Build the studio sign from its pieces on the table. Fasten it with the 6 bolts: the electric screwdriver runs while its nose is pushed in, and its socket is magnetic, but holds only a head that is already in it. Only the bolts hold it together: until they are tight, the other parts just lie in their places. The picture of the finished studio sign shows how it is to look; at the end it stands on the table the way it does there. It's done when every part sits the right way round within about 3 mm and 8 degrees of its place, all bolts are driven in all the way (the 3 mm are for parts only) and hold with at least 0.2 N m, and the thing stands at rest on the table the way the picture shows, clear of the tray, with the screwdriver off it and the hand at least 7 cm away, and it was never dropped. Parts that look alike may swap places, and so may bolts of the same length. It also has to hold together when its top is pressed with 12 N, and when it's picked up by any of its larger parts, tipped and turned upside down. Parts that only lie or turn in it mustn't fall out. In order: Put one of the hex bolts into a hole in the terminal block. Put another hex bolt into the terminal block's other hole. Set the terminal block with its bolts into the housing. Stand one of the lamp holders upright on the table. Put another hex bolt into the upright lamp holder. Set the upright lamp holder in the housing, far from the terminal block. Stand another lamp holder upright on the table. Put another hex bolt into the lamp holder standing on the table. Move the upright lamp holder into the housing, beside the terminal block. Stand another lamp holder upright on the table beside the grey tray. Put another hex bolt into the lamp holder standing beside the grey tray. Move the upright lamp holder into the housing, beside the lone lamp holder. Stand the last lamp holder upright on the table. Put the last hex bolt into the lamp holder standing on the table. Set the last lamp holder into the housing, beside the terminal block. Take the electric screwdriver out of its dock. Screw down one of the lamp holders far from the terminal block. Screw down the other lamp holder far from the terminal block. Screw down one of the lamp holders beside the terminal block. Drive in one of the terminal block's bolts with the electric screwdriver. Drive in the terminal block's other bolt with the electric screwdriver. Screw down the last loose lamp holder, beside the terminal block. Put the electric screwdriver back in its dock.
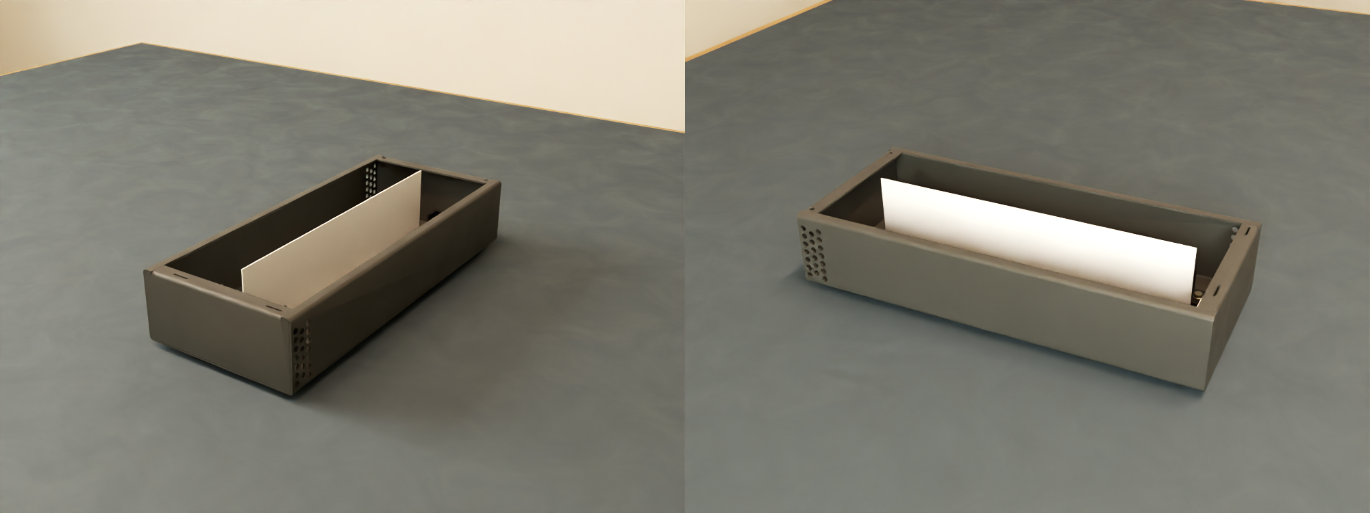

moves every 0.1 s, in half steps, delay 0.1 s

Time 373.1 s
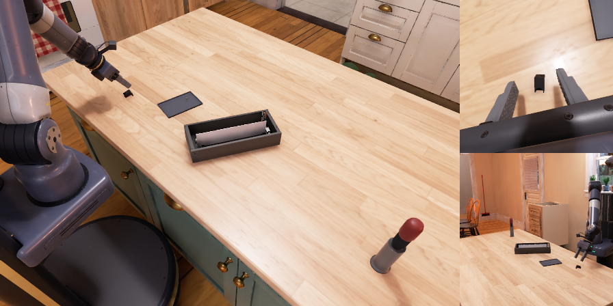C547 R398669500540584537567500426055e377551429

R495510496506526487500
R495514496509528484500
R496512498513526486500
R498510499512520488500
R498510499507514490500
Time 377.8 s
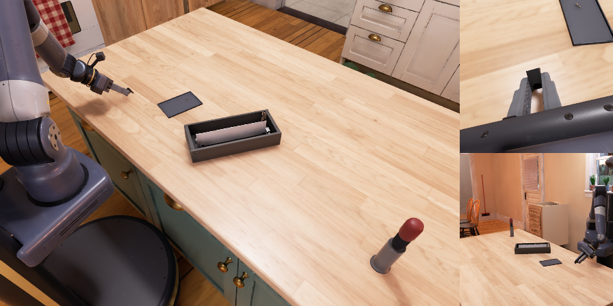C547 R401676492567568530563469429018e369559439

R525492452451460468500
R524494454451462468500
R523496453450462470500
R523494453447464471500
R522494455447464471500
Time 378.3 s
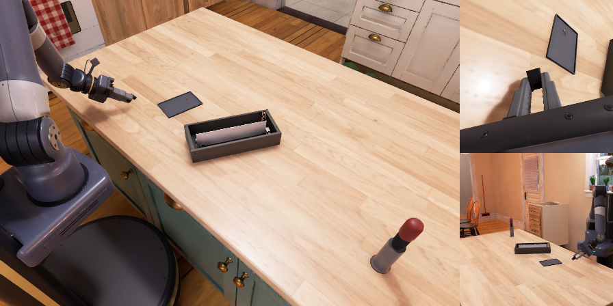C547 R407674480576560527565427479018e368558438

R522496455447466472500
R523498453445466472500
R524498454445468472500
R522498455445468472500
R521500457442468473500
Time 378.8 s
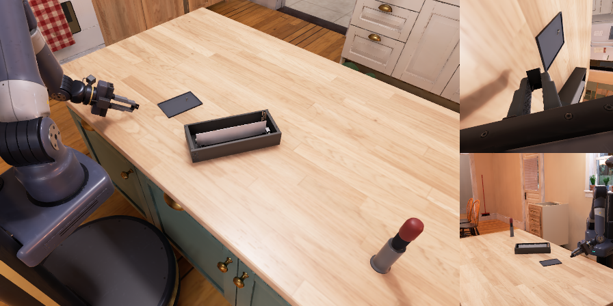C547 R413673468583551524539417539018e368560440

R521500457441470474500
R521502457441472474500
R521504457441472474500
R520504459441472476500
R518506458442474477500
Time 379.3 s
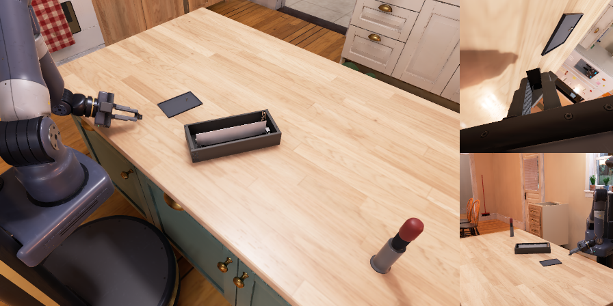C547 R419674456588542523503447585018e367565445

R517514461446476479500
R514518469453480484500
R511518474462486488500
R508516482475492491500
R505512489489496495500
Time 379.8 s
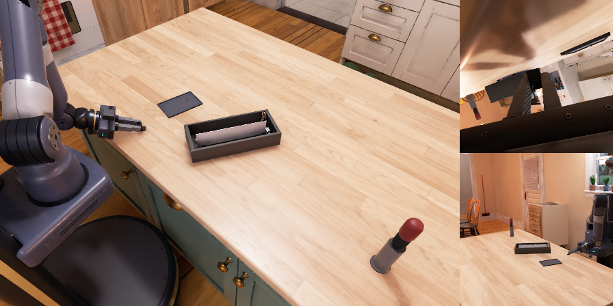C547 R423678447590537523478493597018e366574453

R502508494496498498500
hold
hold
R501500498500500500500
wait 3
R503502499
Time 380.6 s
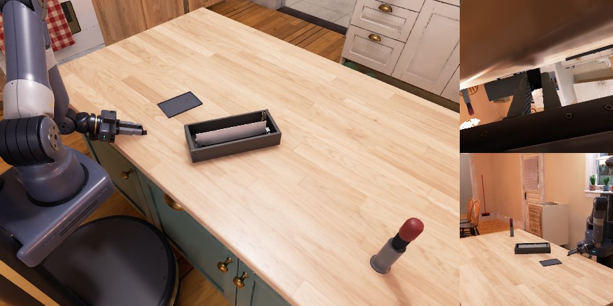C547 R423680446590536523476499597018e366578456

R501504498
R500506500
R500506500
R501506498
R501500498
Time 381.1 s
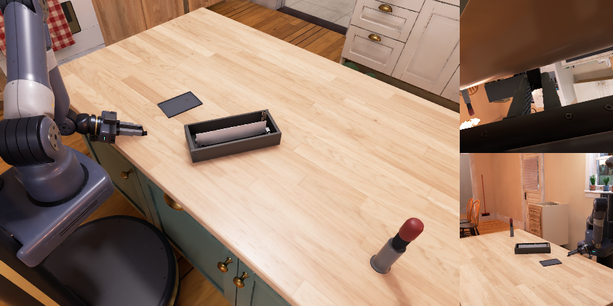C547 R423681446591535523476499597018e366579457

hold
hold
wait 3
R501500498500500500515
R501500498500500500507
hold
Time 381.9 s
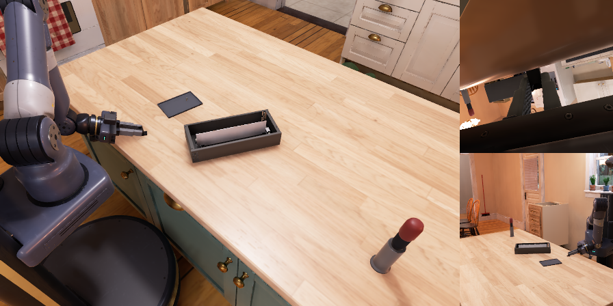C547 R423681446591536523476499597019e365579457

hold
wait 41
R501496498
R501490498
R501480498
R502470501502502501500
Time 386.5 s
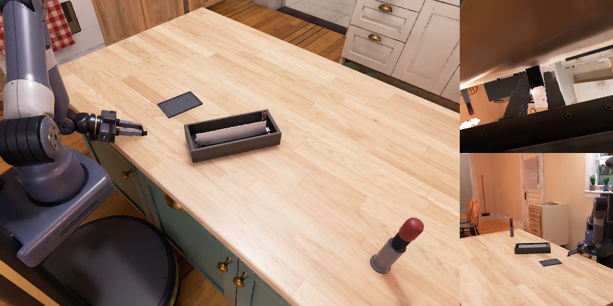C547 R423680446591536523476499597025e366578456

R509464504507512503500
R516460509512522503508
R522468519519532506500
R528478525526542509500
R533484530529552513500
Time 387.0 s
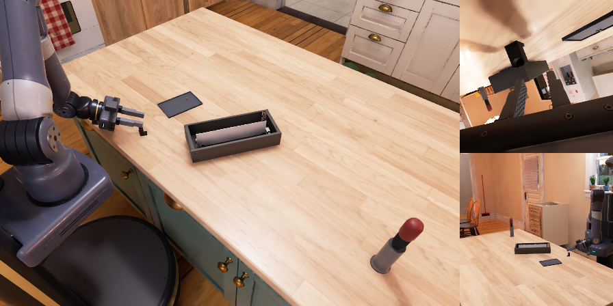C547 R427671449592538509495487599033e372565446

R534488532532558516500
R534496537531556520500
R534504541531556524500
R531506544532554527500
R529504548534554528500
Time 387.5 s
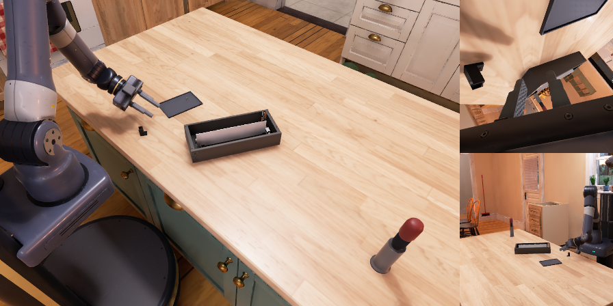C547 R436669459579556476549465580033e385559440

R530506552535552530500
R531508555535548535500
R534510558536544537500
R536512562539542536500
R538514567540540537500
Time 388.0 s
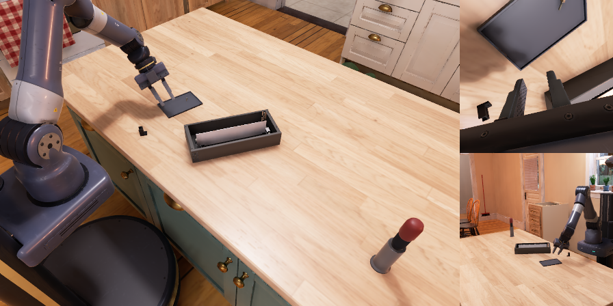C547 R445672474542585470588469536033e399559437

R542516573542538540500
R542518569539532536500
R538518558535526530500
R529516543527520523500
R518514528518512514500
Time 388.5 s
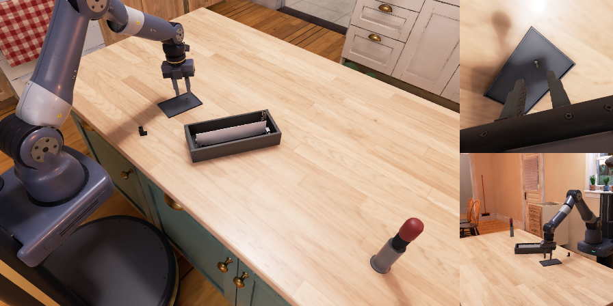C547 R456676492506600495600494500033e415566438

R507508514510506507500
hold
hold
hold
hold
hold
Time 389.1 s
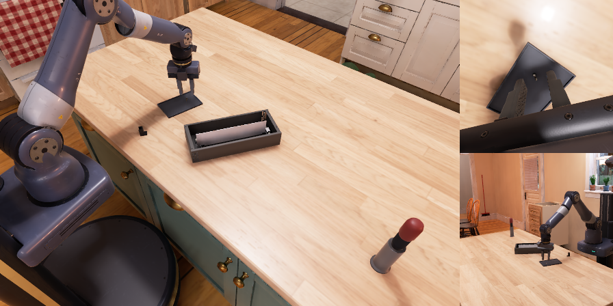C547 R457678495501600501600499496033e418569438

R501500498
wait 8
R498498499500500500479
R498502499
R496508498497500501500
R496510498
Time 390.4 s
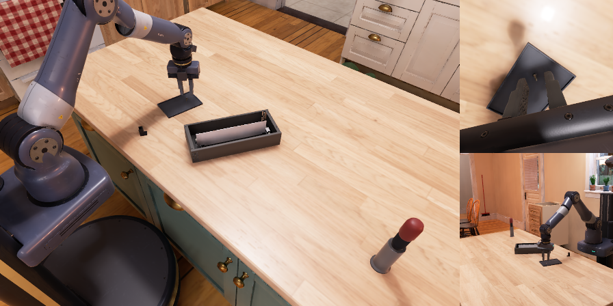C547 R457678495501600500600499496022e418569439

R496510498
R496510498
R496510498
R497510497
R498510495
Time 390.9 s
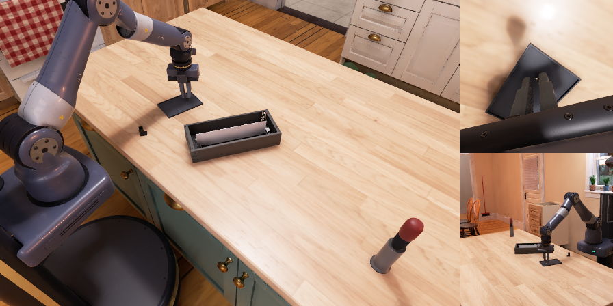C547 R456681495501600499600499496012e419571440

R497508497
R497508497
R499508497
R501506498
R501504498
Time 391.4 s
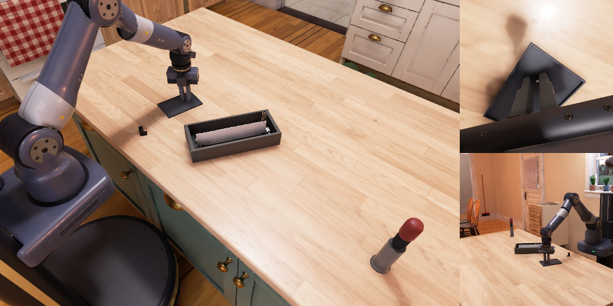C547 R456684495501600499600499496012e419572441

R499504497
R499498497
hold
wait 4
R498498499500500500495
hold
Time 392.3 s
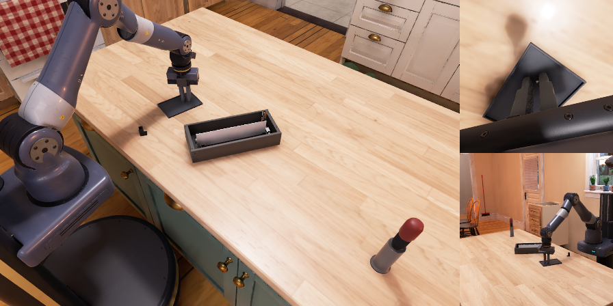C547 R456685495501600499600499496011e419572441

hold
hold
R501498498502500501497
hold
hold
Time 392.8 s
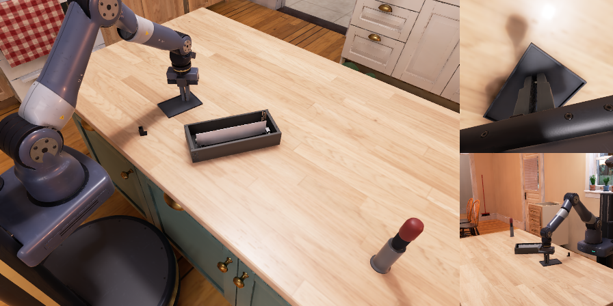C547 R456684495500600500600500496006e419572441

R499500497500500500506
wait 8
R501498498
R499496497500498500500
R499492497500496500500
R496488498500488500500
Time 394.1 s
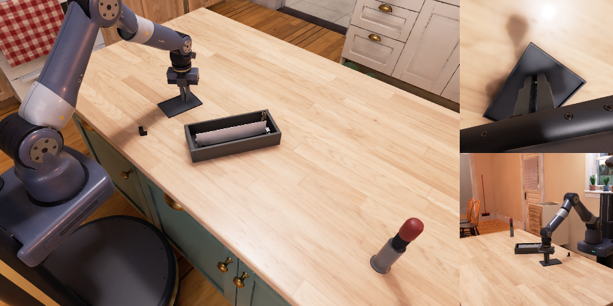C547 R456684495500600500600500496006e419571441

R496486500501480498500
R493486501501468498500
R491486500500458500500
R492494499500454500500
R492500499500454500500
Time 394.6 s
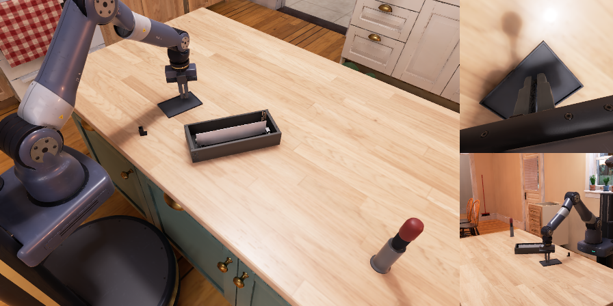C547 R454681495501600500598499520006e418569440

R493504501500462500500
R495506502500474500500
R497508501502486501500
R499506497502494501500
hold
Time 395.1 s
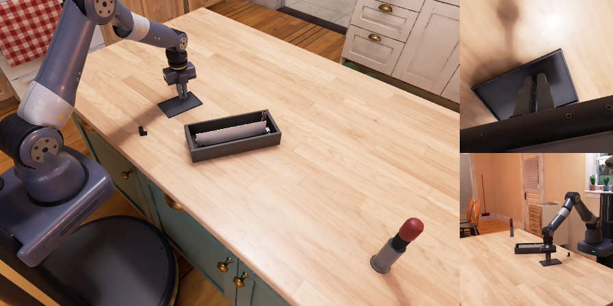C547 R453683496501600500588499548006e417570440

hold
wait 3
R500500500
R500502500
R499504497
R499506497
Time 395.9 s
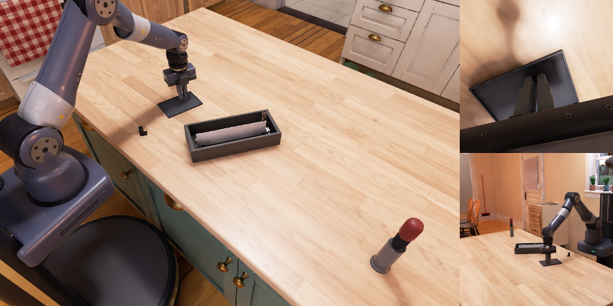C547 R453684495501600500587499549006e418570441

R499506497
R500504500
R501498498
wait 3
R498498499
hold
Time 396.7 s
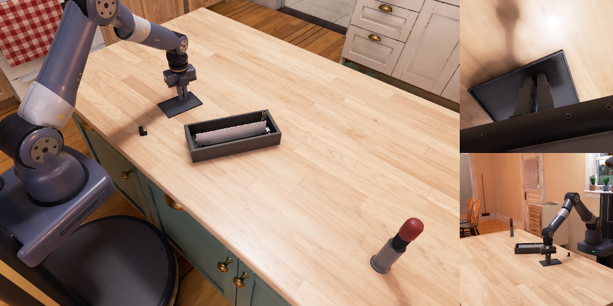C547 R453684495501600500587499549006e418571441

R499498497500500500522
hold
hold
R500500500
hold
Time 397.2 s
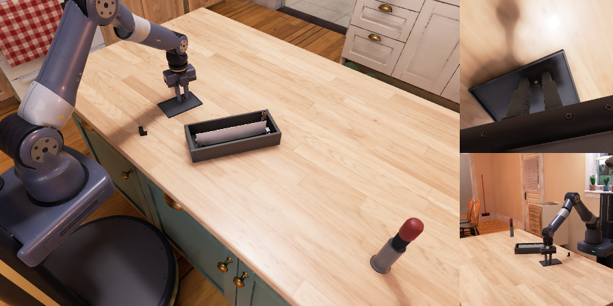C547 R453684495501600500587500549024e418571441

hold
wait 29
R498496499
R498492499
R498486499498498499500
R499482497493496497500
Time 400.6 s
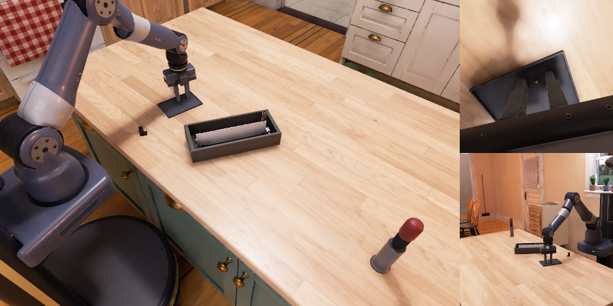C547 R452684496501600500587500549028e418570441

R497480497483494493500
R498482495474490489500
R499486493463488484505
R501490492453488477500
R505492493449490471500
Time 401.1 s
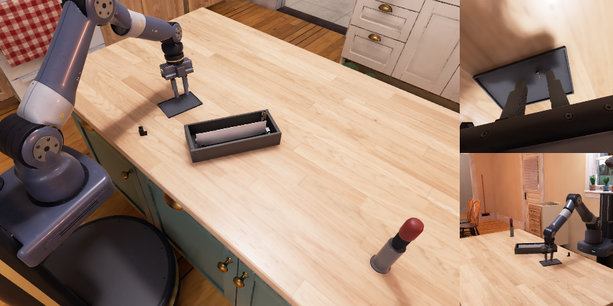C547 R452679495512597477583503556033e414573445

R507492494448494464500
R506490496453496462500
R503490499462498466500
R501492498473500473500
R501496498481500479500
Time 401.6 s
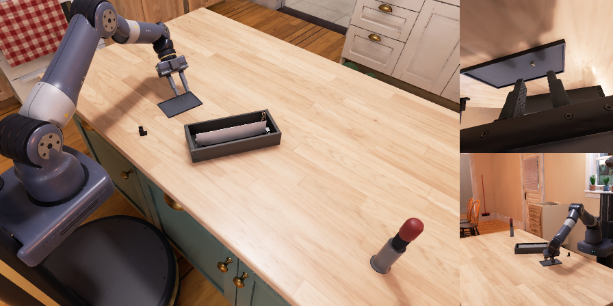C547 R453677494540571442582501558033e407589459

R501498498490500487500
R499498497495500496500
hold
hold
R501500498
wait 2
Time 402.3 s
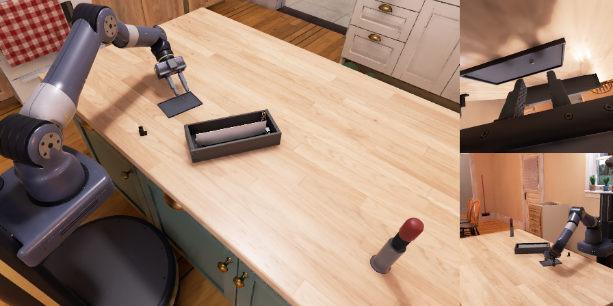C547 R453677494545564437582499557033e405594462

R501498498
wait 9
R501502498500500500479
R499504497
R499508497
R500508496502500501500
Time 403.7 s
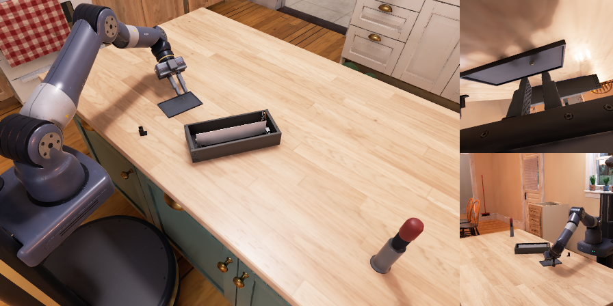C547 R453677494545564437582499557015e405595462

R502508496
R502508496
R501510498
R501510498
R501508498
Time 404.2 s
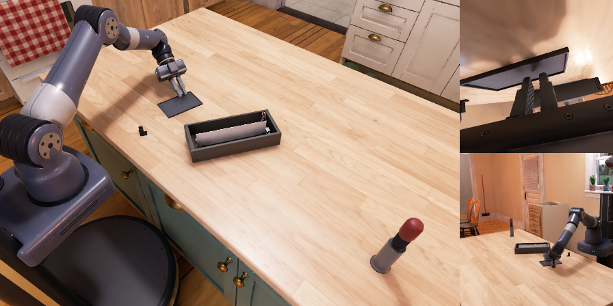C547 R453680494545564438582499557012e406596463

R501506498
R500504500
R499504497
R499504497
R501504498
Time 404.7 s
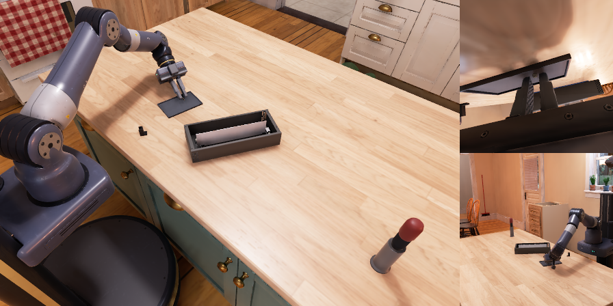C547 R453682494545564438582499557012e406597463

R501504498
R501504498
R501498498500500500494
hold
hold
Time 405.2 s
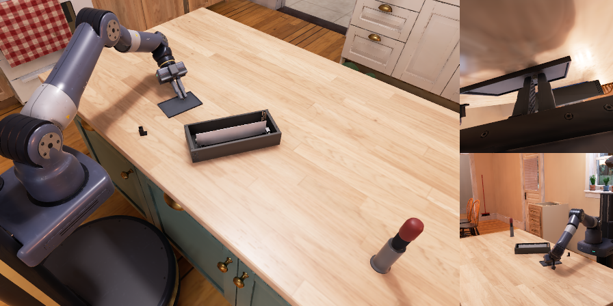C547 R453683494545564437582499557007e406598464

hold
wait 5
R501496498
R501490498501500503500
R498480490500496509500
R495472481498492519500
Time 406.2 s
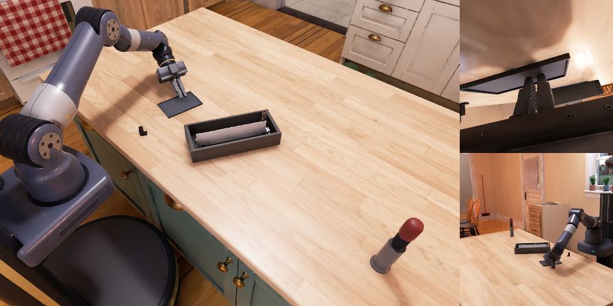C547 R453681494544565438582500558006e406597463

R491464470497486531500
R484462462497482542500
R479466454497476551500
R474472445499472558500
R472478440502472560500
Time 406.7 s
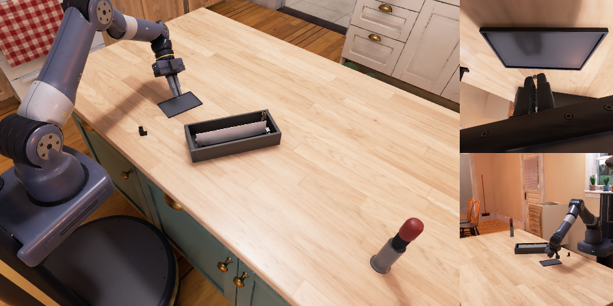C547 R449673484528576442565530570006e408582455

R472484440508472562500
R471490442513470560500
R468494438516470559500
R466496437521470557500
R465496435527470558500
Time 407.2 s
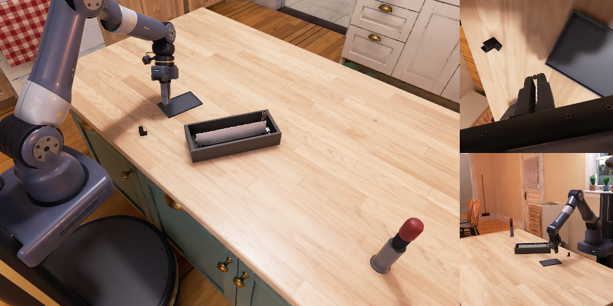C547 R441670468496588454519546587006e411566440

R463498434533472554500
R462502433537476551500
R464506443538480543500
R467510451537484536500
R473512462529490524500
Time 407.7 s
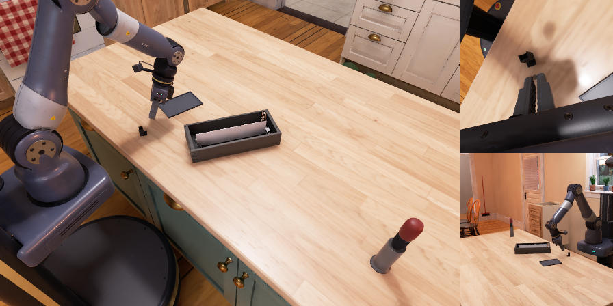C547 R431671451462590478482516597006e416556423

R480516472521494516500
R489514484512496507500
R496512494
R499506497
R501502498499500502500
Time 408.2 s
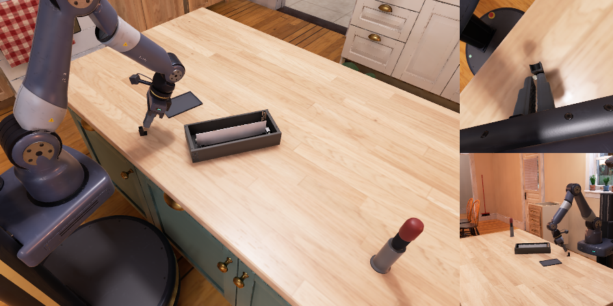C547 R428675446454588489476500597006e419555418

hold
hold
R498500499
hold
hold
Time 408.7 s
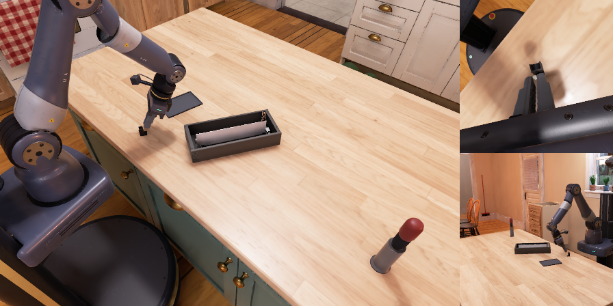C547 R428675446453588488476500597006e419556419

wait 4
R498504499
R498510499
R500512500
R501510498
R500508500
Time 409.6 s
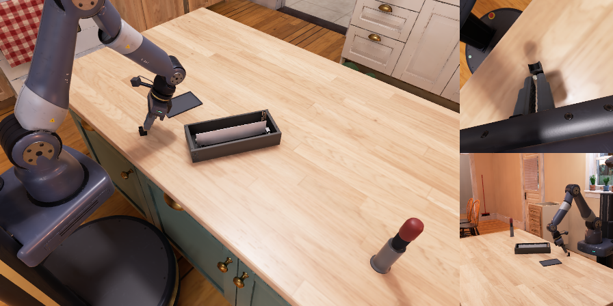C547 R428678446453588488476500597006e420557420

R500508500
R500510500
R500510500
R500510500
R500510500
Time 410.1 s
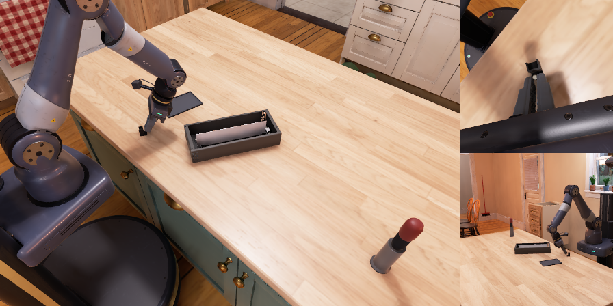C547 R428680447453588488476500597006e422558421

R500508500
R500508500
R498506499
R496504498
R496502498
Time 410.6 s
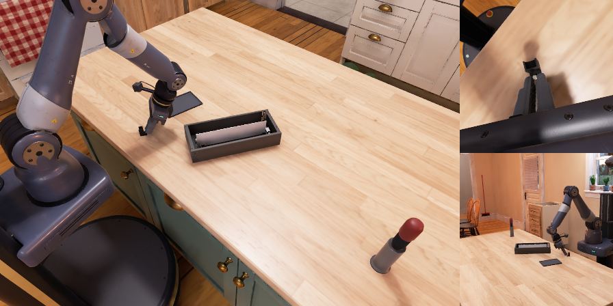C547 R428683447453588488476500597006e423560422

R494504498
R494504498
R500500500
hold
hold
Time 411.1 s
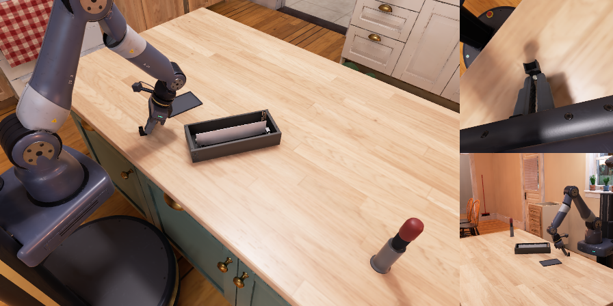C547 R427683447453587488476500597006e423560423

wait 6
R498502499
R497502501
hold
R496502500
R496502498
R497502497
R500502496
R500504496
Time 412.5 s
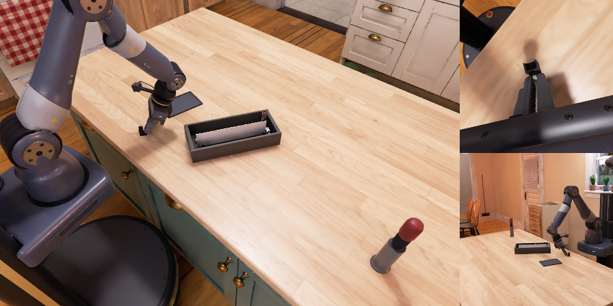C547 R427683447453588488476500597006e423559423

R500504496
R501506498
R500506500
R500500500
hold
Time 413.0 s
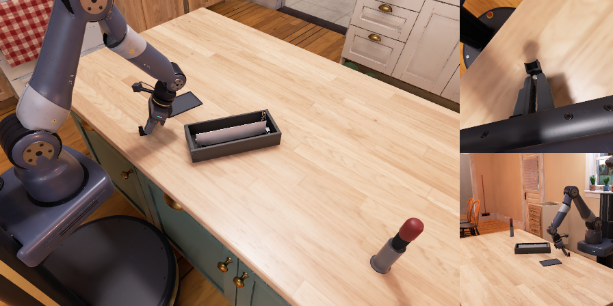C547 R427683447453587488476500597006e423560423

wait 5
R500500500
R499500502
R498500504
hold
R498502499
